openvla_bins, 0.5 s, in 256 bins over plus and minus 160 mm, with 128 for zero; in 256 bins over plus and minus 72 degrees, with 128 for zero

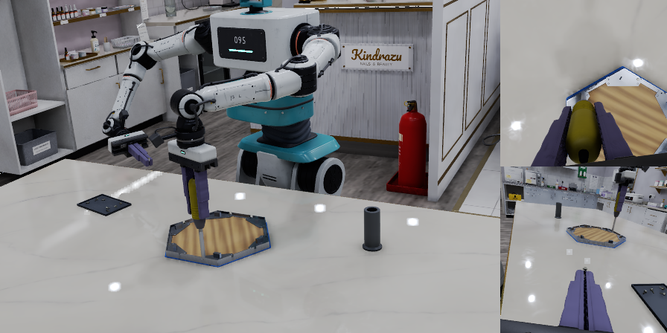R -333 -17 2024, 58 45 -68, -81 25 -53, 2. L -122 104 1469, 7 94 33, -65 -20 73, 34. Base. Camera 721, -7 -94 -34

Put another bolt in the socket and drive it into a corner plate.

128 128 128 128 128 128 0 128 123 126 128 128 128 48 128 128 128
